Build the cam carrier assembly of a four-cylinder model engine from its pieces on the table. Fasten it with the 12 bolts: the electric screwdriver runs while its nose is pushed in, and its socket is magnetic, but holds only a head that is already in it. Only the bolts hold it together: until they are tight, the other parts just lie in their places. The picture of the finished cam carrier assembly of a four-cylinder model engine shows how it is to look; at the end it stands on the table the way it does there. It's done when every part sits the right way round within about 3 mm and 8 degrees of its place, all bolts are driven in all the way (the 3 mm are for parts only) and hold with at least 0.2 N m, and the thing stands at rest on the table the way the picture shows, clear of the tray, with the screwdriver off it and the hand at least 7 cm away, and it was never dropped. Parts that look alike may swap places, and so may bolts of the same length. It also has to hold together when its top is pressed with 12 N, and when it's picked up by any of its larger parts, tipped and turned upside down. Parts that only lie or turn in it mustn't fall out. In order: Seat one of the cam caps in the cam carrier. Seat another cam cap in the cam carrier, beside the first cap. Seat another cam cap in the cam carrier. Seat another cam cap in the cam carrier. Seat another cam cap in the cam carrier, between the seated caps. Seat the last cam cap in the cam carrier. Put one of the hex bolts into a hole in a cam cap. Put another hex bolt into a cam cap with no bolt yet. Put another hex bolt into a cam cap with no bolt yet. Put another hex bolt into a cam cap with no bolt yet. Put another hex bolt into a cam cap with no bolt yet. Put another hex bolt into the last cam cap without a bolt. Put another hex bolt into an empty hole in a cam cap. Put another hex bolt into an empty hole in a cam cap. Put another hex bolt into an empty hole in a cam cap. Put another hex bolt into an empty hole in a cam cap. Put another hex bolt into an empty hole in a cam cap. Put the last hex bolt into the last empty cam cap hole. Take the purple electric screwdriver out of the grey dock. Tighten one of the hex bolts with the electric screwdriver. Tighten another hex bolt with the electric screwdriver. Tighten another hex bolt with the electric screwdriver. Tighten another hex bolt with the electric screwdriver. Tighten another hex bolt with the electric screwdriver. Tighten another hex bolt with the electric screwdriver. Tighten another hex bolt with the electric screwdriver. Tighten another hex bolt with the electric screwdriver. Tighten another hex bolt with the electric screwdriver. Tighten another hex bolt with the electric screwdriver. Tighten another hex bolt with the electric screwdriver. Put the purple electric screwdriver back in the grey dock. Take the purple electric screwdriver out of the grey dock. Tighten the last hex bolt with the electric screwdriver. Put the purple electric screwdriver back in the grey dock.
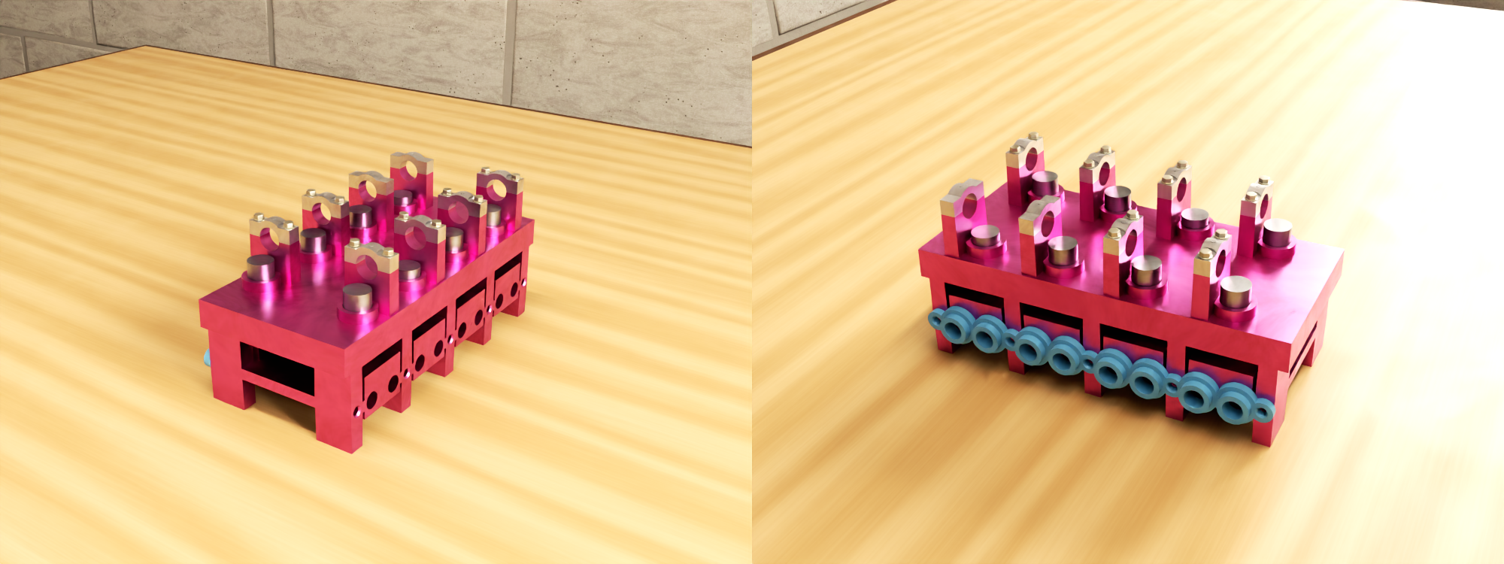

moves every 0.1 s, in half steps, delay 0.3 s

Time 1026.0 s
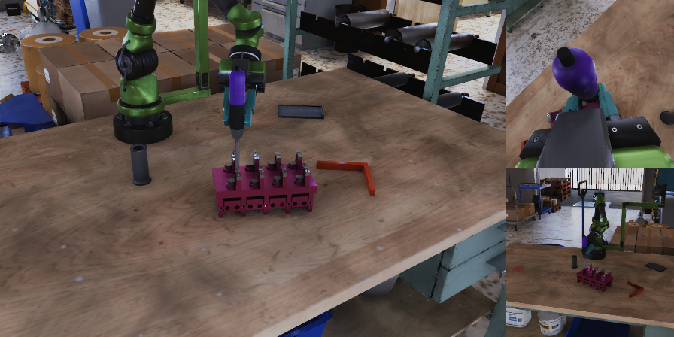C529 R493601480491569429401500513033e444528566

hold
R499514502
hold
hold
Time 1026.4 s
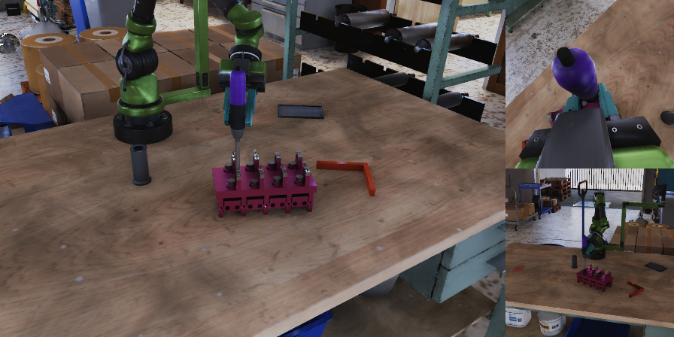C529 R493601480491569428401501513033e444528566

hold
hold
hold
hold
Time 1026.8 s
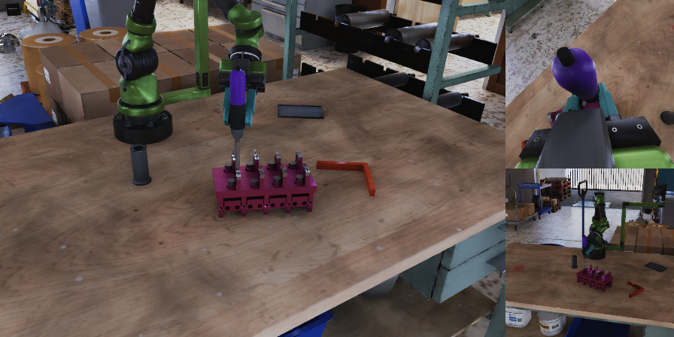C529 R493601480491569428401500513033e444528566

hold
R499516502
hold
hold
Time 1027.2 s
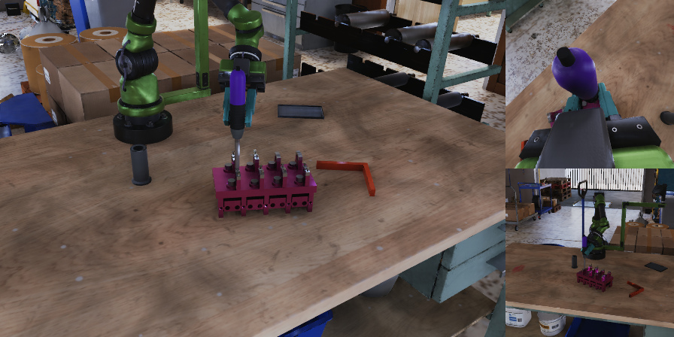C529 R493601480491569428401500513033e444528566

hold
hold
hold
R499518502
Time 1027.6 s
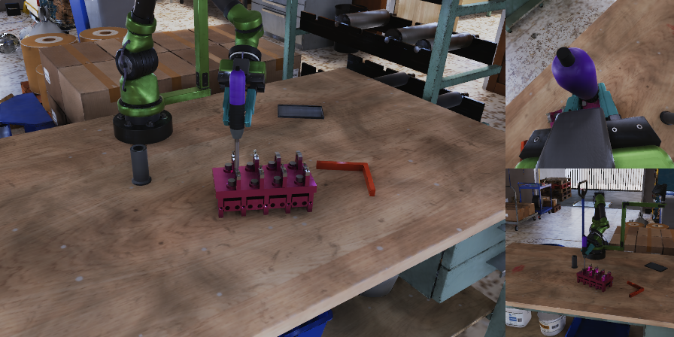C529 R493601480491569429401500513033e444528566

hold
hold
hold
hold
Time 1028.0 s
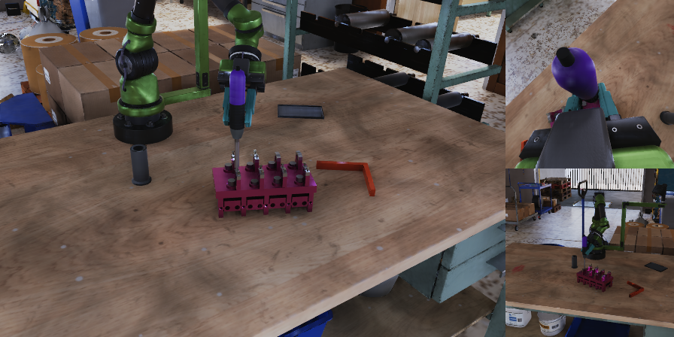C529 R493601480491569429401500513033e444528566

hold
R500518500
hold
hold
